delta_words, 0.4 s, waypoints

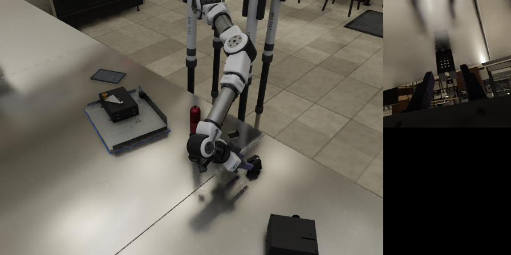R 179 798 771, 69 64 34, -45 0 89, 43. Base. Camera 856, 0 64 77, 100 0 0

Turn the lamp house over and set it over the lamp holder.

R right 35 down 35 away 15 tipleft 1 B500500500
